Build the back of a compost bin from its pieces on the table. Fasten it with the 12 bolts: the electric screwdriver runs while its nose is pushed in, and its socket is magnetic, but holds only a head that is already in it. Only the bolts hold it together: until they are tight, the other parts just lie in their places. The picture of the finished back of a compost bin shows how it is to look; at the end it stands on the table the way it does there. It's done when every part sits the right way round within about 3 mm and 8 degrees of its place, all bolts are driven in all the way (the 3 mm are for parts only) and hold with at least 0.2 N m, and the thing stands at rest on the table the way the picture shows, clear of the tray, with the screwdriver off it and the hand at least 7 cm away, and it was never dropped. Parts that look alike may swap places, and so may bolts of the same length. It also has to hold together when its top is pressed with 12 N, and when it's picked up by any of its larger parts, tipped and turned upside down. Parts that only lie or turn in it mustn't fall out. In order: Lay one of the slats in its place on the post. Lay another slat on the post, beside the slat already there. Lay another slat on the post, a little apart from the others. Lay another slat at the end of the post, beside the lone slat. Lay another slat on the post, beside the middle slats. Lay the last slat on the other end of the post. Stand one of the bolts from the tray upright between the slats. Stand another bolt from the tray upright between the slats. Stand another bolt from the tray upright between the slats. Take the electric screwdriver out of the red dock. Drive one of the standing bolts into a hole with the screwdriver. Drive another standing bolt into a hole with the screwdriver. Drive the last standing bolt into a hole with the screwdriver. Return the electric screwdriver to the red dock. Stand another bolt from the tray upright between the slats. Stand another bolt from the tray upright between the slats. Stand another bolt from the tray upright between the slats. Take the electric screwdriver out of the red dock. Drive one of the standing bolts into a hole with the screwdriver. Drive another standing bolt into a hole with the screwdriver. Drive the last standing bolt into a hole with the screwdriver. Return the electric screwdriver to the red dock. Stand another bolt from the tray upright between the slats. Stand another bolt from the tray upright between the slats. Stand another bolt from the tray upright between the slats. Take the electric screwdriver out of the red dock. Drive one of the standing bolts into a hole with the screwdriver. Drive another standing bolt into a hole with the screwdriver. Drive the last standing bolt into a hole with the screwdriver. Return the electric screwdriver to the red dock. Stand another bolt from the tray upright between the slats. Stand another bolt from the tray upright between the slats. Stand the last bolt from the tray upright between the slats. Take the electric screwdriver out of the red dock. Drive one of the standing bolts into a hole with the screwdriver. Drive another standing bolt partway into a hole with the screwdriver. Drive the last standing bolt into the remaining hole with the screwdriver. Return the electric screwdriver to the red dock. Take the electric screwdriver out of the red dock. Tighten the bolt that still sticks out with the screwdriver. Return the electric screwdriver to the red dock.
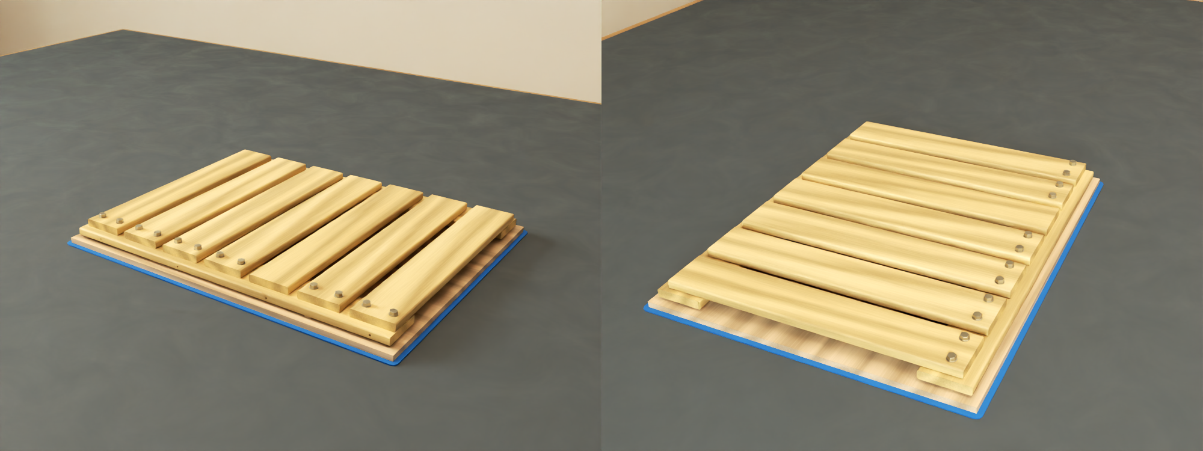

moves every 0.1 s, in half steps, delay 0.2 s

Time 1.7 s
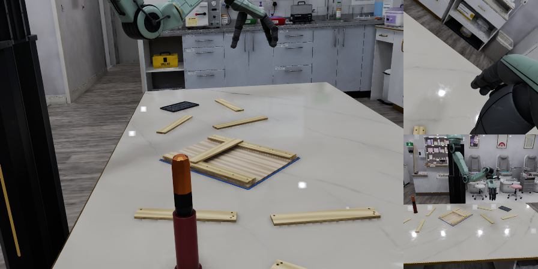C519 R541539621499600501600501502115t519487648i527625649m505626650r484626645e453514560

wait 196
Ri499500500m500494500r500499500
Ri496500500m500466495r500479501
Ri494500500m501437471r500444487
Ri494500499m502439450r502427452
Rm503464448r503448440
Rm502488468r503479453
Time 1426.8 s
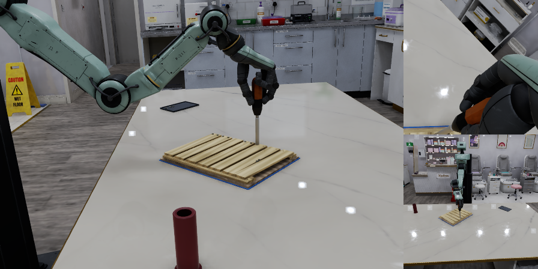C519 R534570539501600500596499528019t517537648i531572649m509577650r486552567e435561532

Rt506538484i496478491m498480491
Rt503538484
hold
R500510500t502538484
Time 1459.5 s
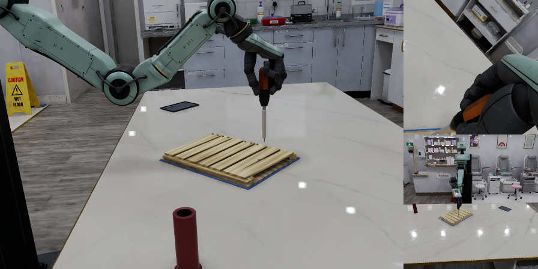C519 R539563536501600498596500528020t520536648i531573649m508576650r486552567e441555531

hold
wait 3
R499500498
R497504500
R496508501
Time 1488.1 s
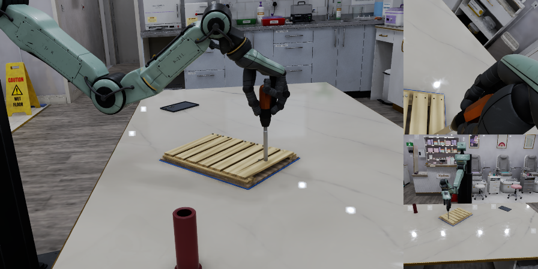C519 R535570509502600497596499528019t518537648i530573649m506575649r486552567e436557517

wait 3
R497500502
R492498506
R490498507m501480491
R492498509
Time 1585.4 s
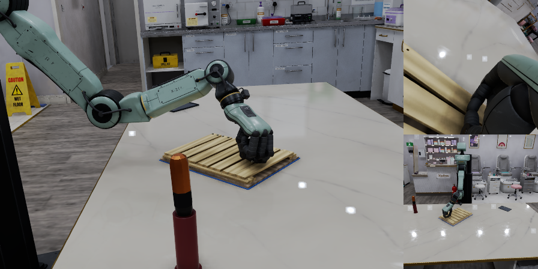C519 R528607503493599490566497425000t522549629i525564630m508553580r487550571e426572534

Rt500498500i500501500
Rt500497500i499504500m500500503r500499503
Rm500501504r500499506
Rm500501505r500499506
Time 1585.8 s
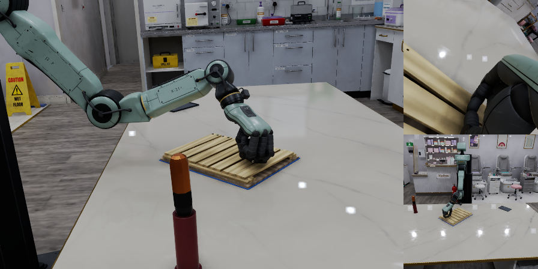C519 R528607503493599490566497425000t522547629i525565630m508553581r487550571e426572534

Rm500501504r500499505
Rr500499503
Rm500500503
Rr500500501
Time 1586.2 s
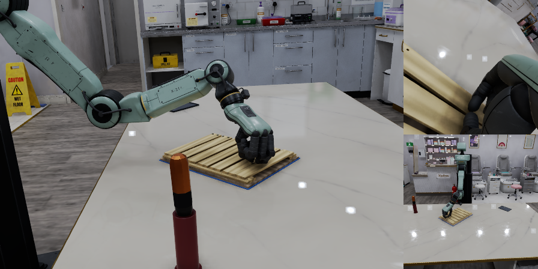C519 R528607503493599490566497425000t522545629i524568630m508553586r487548579e426572534

R499494498
R499486498m500499502
R491482492
R479480483
R477484480
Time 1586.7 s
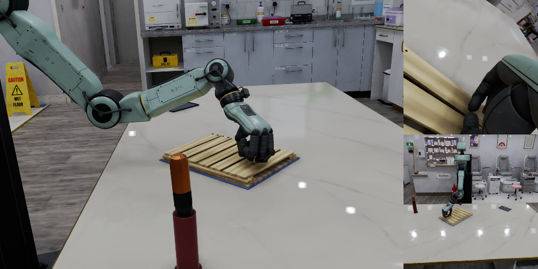C519 R528605503493599490566497425000t522545629i524568630m508553589r487548579e426572534

R481488482
R489494488
R495498496
hold
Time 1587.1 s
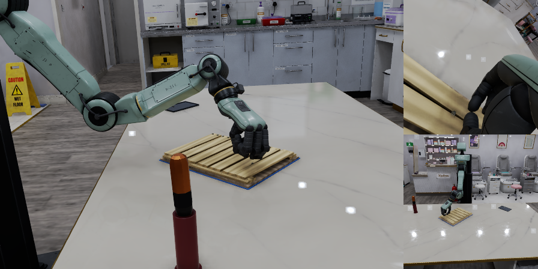C519 R523601499493599490566497425000t522545629i524568630m508552590r487548579e423574532

hold
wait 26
R500496500
R500486503
R499476508500498500500
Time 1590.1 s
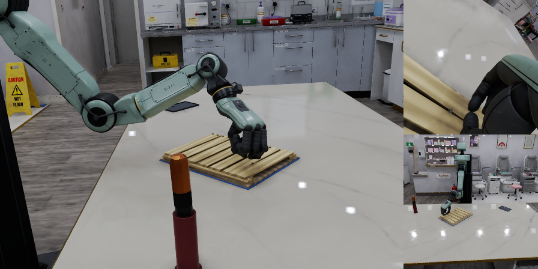C519 R523601499493599490566497425000t522545629i524568630m508552590r487548579e423574532

R497478530500494500500
R495488556502488499500
R494498578503484498500
R493502590503482498500
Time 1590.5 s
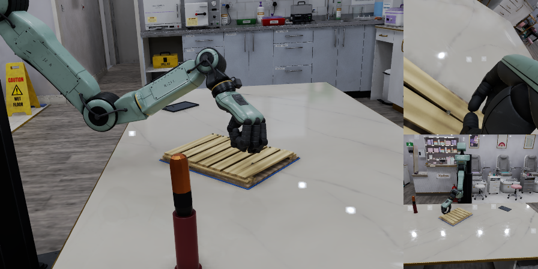C519 R523597504493599490569497427000t522545629i524568630m508552590r487548579e423575535

R491504597504482499500
R489506598504482499500
R489502598503482498500
R488502597503480498500
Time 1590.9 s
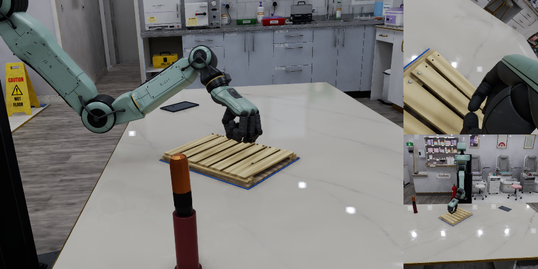C519 R521598524496600492578498437000t522545629i524568630m508552590r487548579e418578542

R487500598506480498500
R482500599506482498500
R480500596504482499500
R479500594504480499500
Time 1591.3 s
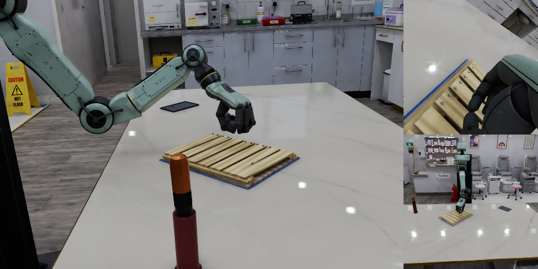C519 R518598546500600494586497450000t522545629i524568630m508552590r487548579e413580549

R476502594504482499500
R473502596506482501500
R473500596506480501500
R473500596504482499500
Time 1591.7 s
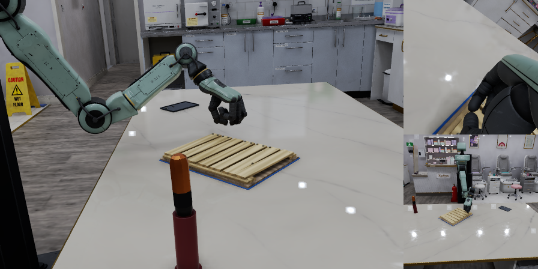C519 R513598568501600496593497462000t522545629i524568630m508552590r487548579e409582555

R470500596506482498500
R469498594506482498500
R467498593506482501500
R467498593506480501500
